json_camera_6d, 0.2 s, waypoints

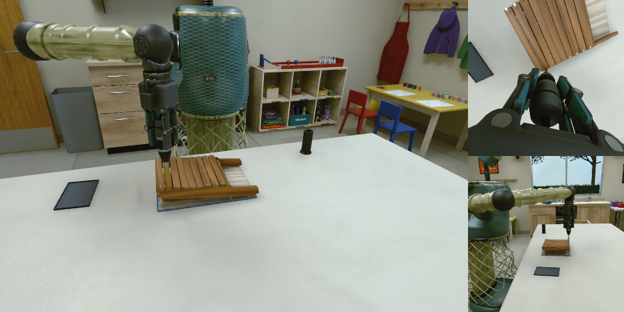R -186 -46 746, -2 89 45, 89 22 -40, 35. Base. Camera 517, 2 -89 -45
{"arm": {"position": [-0.186, -0.046, 0.746], "rotation": [0.458, -0.392, 0.798, 0.889, 0.217, -0.404], "gripper": 0.035}, "base": [0.000, 0.000, 0.000]}

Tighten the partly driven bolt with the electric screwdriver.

{"arm": {"position": [-0.186, -0.048, 0.745], "rotation": [0.443, -0.396, 0.804, 0.896, 0.210, -0.390], "gripper": 0.025}, "base": [0.000, 0.000, 0.000]}
